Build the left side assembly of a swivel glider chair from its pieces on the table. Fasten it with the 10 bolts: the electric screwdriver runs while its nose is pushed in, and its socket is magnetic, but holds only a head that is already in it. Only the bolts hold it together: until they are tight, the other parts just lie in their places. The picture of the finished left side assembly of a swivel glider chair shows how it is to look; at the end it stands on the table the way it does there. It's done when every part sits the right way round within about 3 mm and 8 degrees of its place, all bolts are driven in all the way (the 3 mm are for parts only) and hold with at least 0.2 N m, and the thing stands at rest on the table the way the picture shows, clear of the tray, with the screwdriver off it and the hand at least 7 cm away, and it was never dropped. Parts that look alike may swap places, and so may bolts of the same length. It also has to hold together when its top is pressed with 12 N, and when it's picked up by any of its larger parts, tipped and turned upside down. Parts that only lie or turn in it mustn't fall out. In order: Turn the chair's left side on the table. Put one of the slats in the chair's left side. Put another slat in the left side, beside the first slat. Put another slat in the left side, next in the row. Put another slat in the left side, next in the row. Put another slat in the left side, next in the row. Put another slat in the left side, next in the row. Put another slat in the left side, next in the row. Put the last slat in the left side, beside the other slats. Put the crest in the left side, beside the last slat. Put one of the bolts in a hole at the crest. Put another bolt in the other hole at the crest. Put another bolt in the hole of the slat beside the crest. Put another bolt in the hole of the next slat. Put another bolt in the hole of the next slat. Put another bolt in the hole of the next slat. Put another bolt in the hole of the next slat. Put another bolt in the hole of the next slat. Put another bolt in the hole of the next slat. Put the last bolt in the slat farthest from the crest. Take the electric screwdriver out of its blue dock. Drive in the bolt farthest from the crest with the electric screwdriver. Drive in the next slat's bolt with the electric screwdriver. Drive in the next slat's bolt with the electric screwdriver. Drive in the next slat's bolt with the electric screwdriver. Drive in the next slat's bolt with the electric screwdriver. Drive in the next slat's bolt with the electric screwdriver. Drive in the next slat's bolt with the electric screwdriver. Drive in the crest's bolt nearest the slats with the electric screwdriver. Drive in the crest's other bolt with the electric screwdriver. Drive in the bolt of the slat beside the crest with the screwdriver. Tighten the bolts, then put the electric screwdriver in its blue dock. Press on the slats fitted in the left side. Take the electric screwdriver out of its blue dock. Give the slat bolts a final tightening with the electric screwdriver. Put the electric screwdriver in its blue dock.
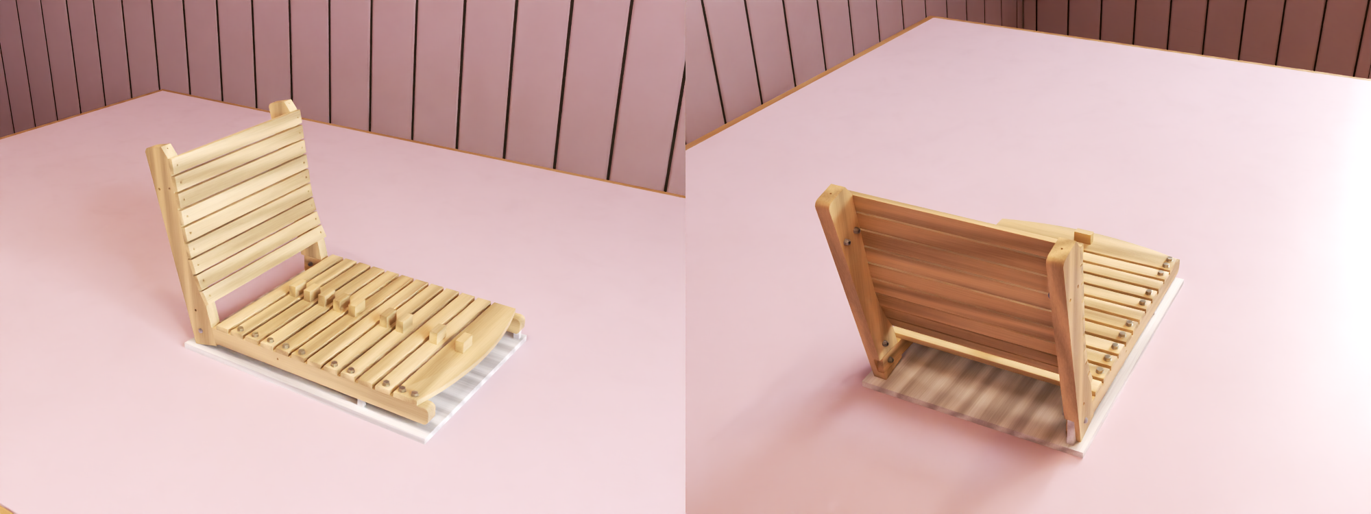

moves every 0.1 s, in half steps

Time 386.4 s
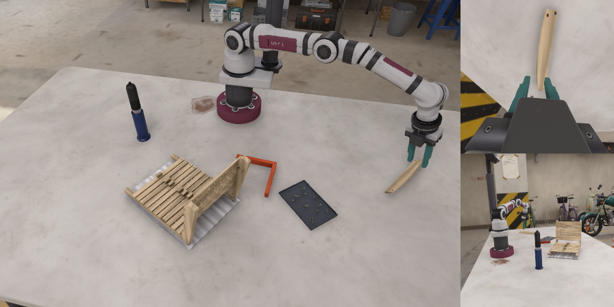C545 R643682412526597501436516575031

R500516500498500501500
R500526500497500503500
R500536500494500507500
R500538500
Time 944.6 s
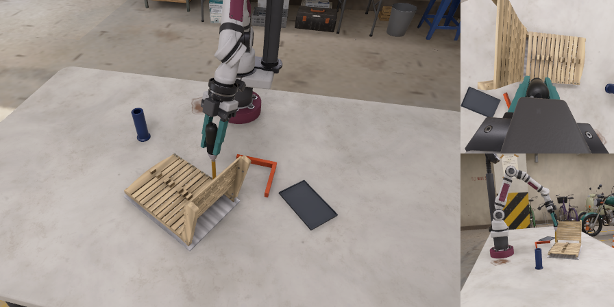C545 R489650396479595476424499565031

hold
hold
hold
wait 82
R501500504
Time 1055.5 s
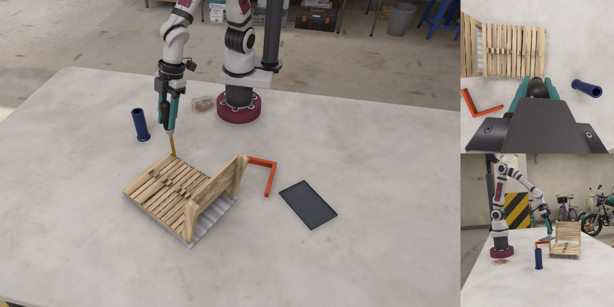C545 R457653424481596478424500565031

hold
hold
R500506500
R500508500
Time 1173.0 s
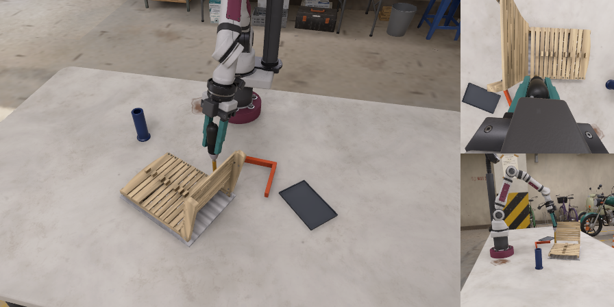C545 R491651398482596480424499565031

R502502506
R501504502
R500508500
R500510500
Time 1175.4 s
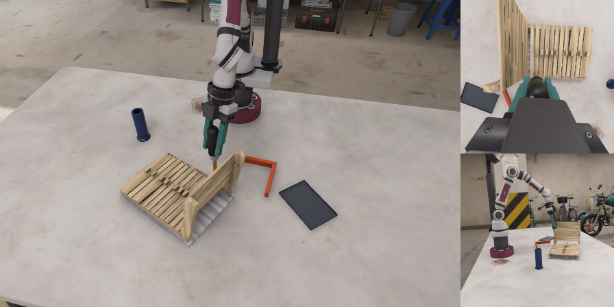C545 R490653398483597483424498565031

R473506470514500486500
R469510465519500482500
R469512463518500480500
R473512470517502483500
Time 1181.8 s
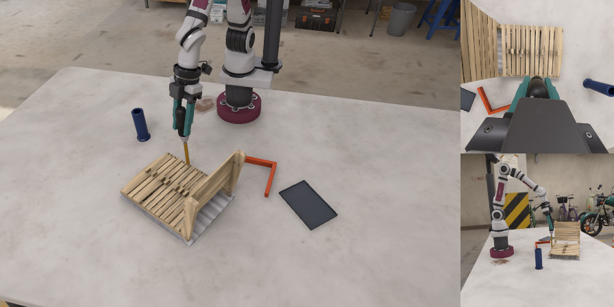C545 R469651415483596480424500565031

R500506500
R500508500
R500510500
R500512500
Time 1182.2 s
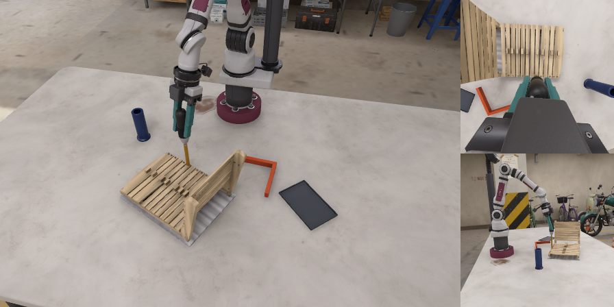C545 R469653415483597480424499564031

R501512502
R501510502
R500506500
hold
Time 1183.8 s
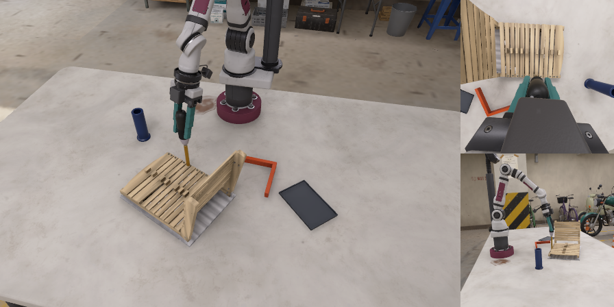C545 R469654415483597481424499565031

R496502495501500497500
R491496487503500497500
R481500477510500492500
R471506470514500486500
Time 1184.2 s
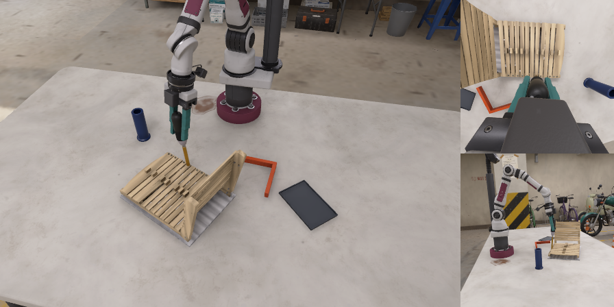C545 R467653413489599489424499565031

R467510465519500482500
R469512465521500481500
R477512473520500484500
R484512480514502486500
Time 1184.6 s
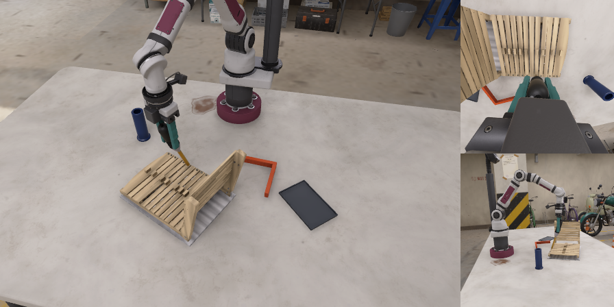C545 R462655407505600507424499565031

R491506488508500493500
R495498493501500497500
R499488496
R497480499496500501500
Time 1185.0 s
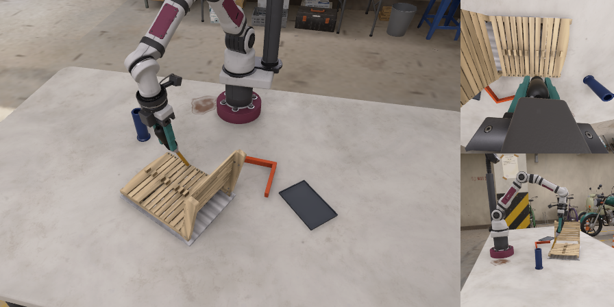C545 R461655406507599509424500565031

R500476504495500504500
R502478512490500508500
R507482523484500515500
R510482531477500519500
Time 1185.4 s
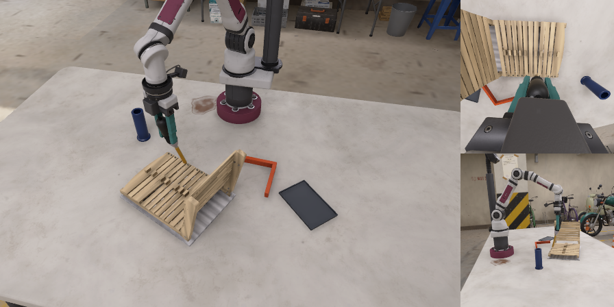C545 R462651409499600499424500565031

R512486536474500523500
R513494538474500523500
R510502531481500518500
R508504521487500511500
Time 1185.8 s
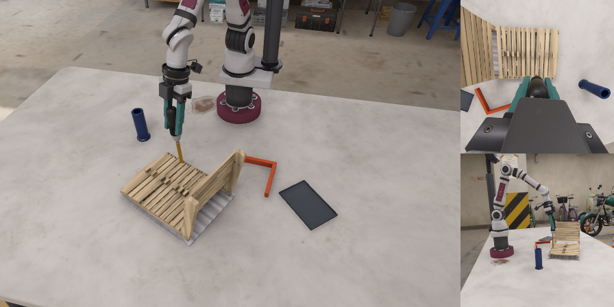C545 R464650416484597483424499565031

R504504511493500505500
hold
hold
hold
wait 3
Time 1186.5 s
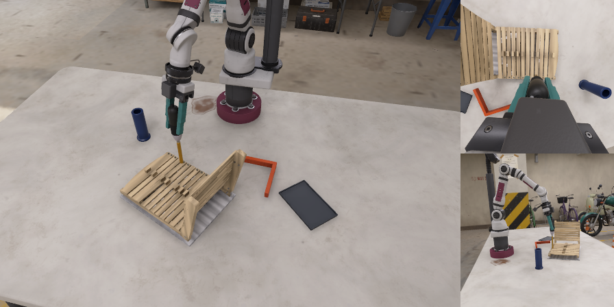C545 R464651416483597481424500565031

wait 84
R505498507
R508500514
R507500512
R502502506
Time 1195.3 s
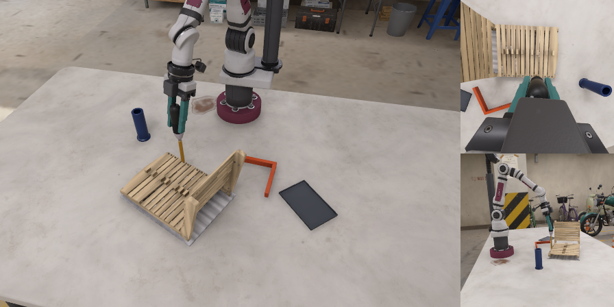C545 R465651418483597480424500565031

R501504502
R500508500
R500510500
R500512500
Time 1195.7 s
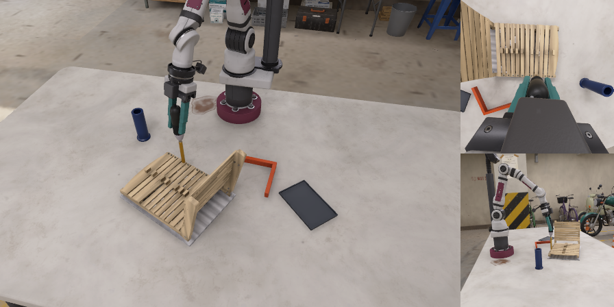C545 R465653418483597481424500565031

R500514500
hold
hold
R500504500
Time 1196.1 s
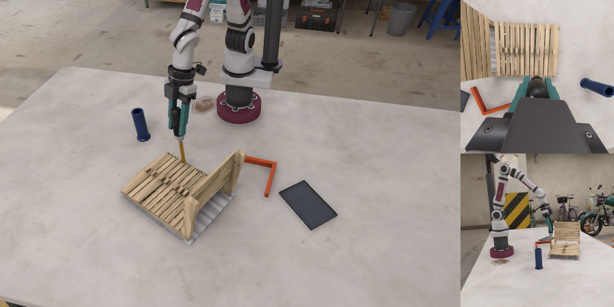C545 R465654419483597481423500564031

R500504500
R500506500
hold
R500506500
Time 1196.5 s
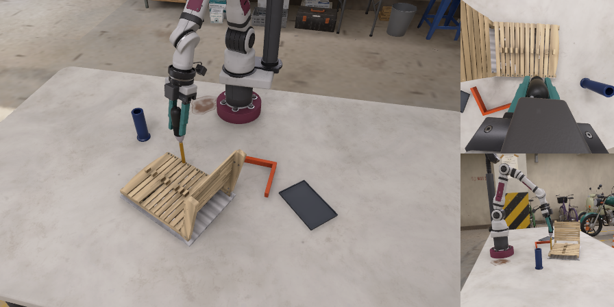C545 R465654419483597481424500565031

hold
hold
R500506500
hold
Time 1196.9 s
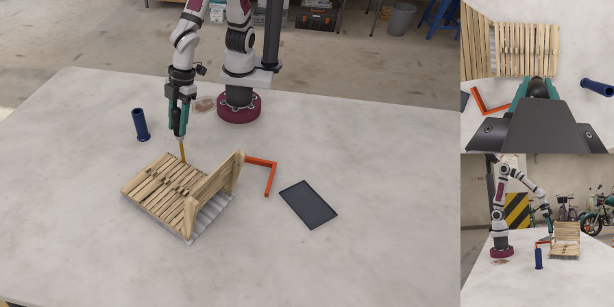C545 R465654419483597481424500565031

hold
hold
hold
hold
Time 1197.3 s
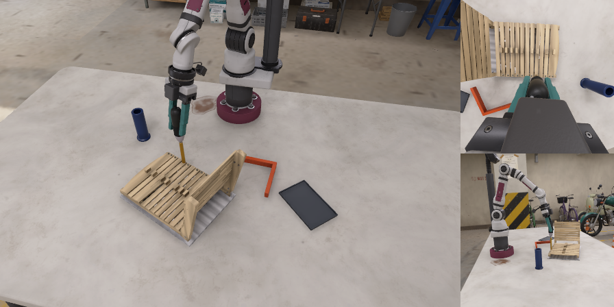C545 R465654419483597481424500565031

hold
hold
hold
hold
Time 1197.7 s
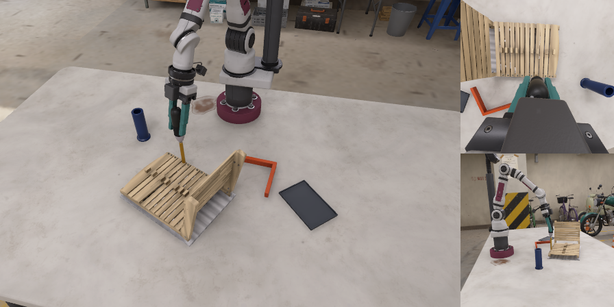C545 R465654419483597481424500565031

hold
hold
hold
hold
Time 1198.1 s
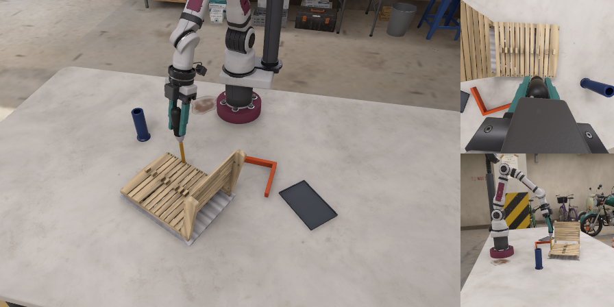C545 R465654419483597481424500565031

R497502497
R492496490502500499500
R484496480507500495500
R474502471513500489500
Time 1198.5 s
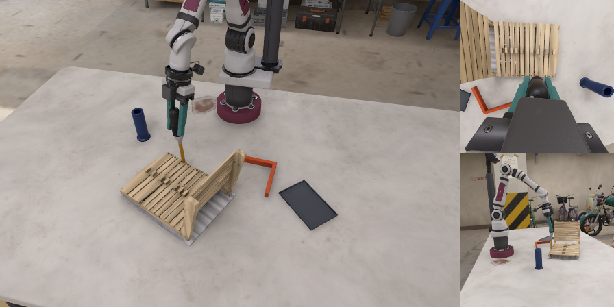C545 R464653417486598485424499565031

R467506465518500485500
R469508463521500481500
R474510467521500481500
R484510476516502481500
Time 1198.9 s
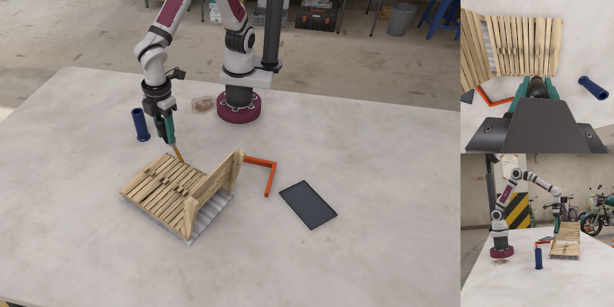C545 R459655411501600504424498565031

R490508485510502488500
R497500493504500494500
R499492496
R501484497
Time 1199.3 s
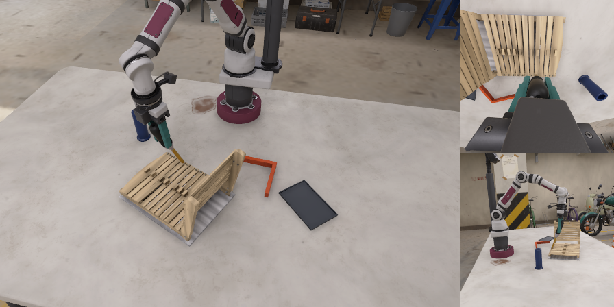C545 R457655409507599509424499565031

R503472501494502502500
R507460508490500508500
R503456514490502508500
R495462519493504505500
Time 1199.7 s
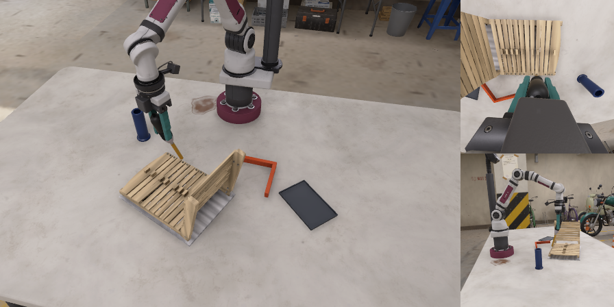C545 R458648410503600504424500565031

R481466533494510502500
R467460553493516503500
R454454569491520504500
R447454580489524504500
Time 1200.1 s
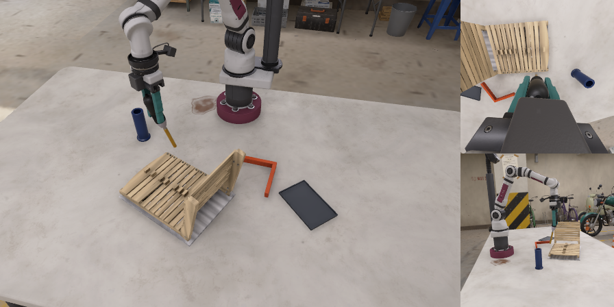C545 R452640420501600497431503573031

R442458584490524506500
R439460586490524506500
R437458586492524507500
R437458586490526508500
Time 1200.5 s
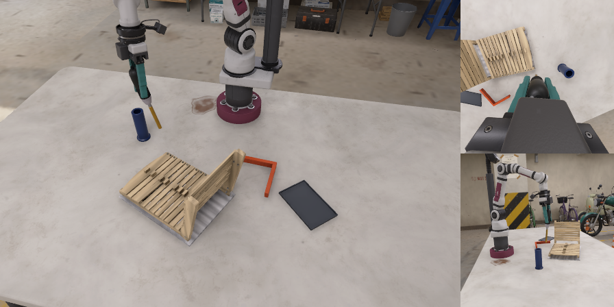C545 R440632437496599488444508583031

R437462586494524511500
R435472587498522516500
R441486576503518518500
R454506558507514519500
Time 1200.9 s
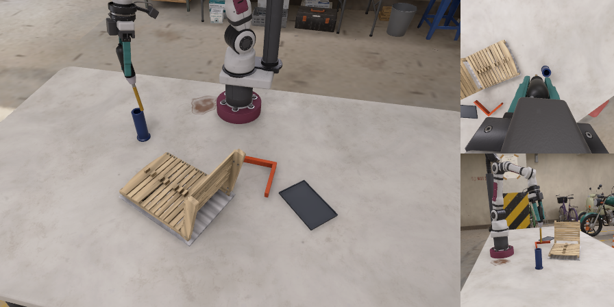C545 R428627454484598486457506590031

R470518539508510516500
R486520518
R498512505
R501506502
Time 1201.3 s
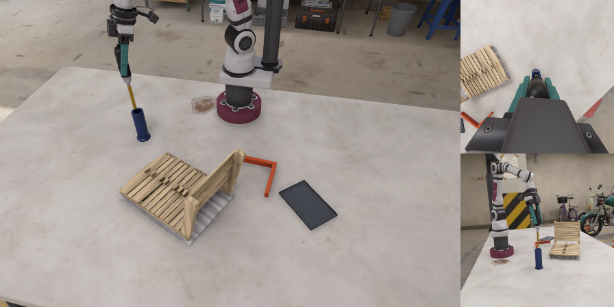C545 R424630459477597490460500592031

hold
hold
R500498500501500502500
hold
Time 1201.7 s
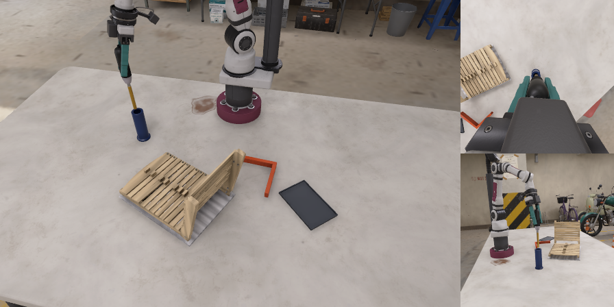C545 R424630459477597490460500592031

hold
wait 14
R502500499
R502508499
R502518499
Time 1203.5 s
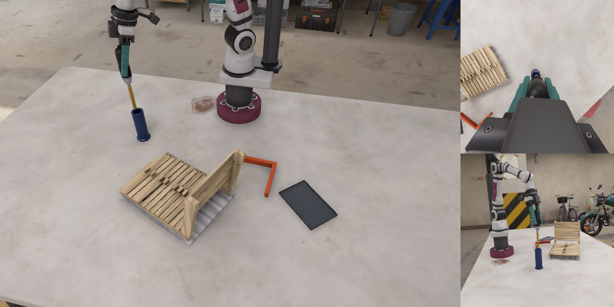C545 R424631459476597490460499592031

R502536499499500498500
R504554499
R504570500
R505576502
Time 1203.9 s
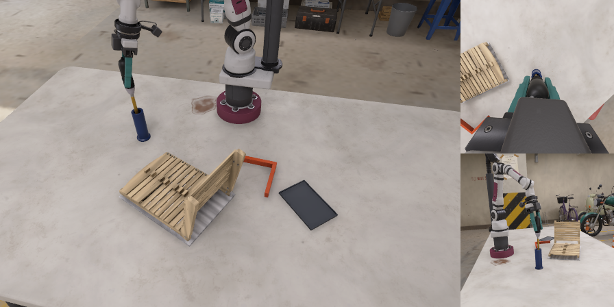C545 R425642459477597490460500592031

R504578500
R504572499502500499500
R502556499
R500540500
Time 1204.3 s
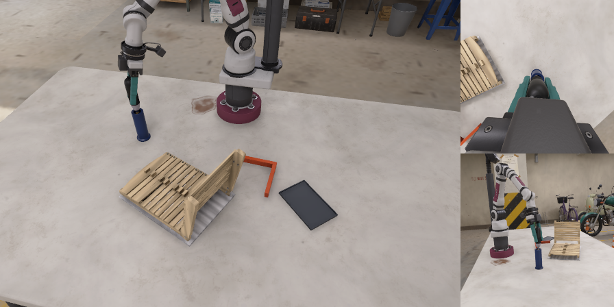C545 R425656459477597491460500592031

R498524501
R498514501
R499506498
R499504498498500501519
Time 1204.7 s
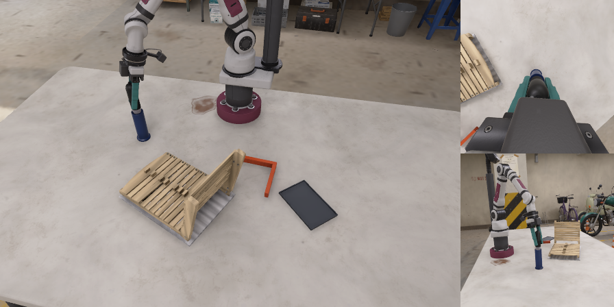C545 R425660459478597491460499592031

hold
hold
hold
hold
hold
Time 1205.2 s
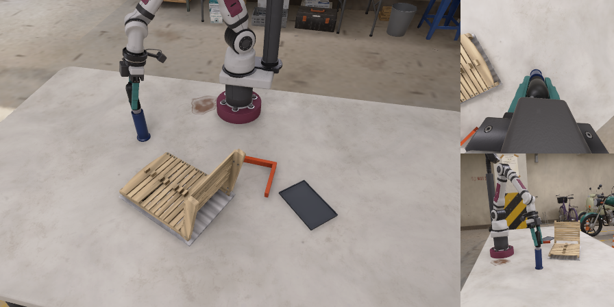C545 R425660459477597491460499592031

hold
hold
hold
hold
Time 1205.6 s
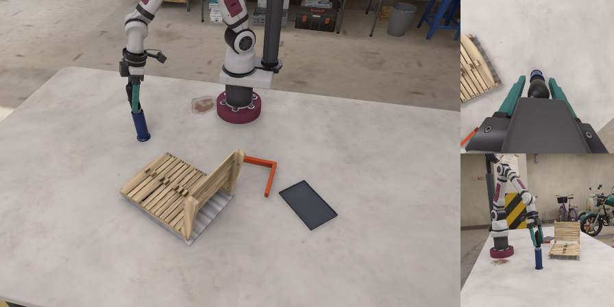C545 R425661459477597490460500592050

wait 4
R502500499
R505500502
R513498506
R524494512
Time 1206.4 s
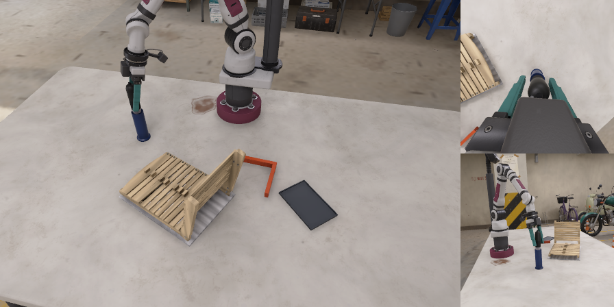C545 R426660460477597490460500592050

R536492516
R547484521
R554474522
R554464524
